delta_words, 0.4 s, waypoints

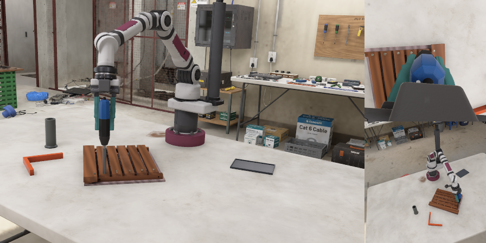R -215 291 1089, 3 97 -26, -99 0 -11, 31. Camera 468, 1 24 97, 100 -5 0

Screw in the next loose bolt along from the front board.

R down 3 tipaway 0 close 10
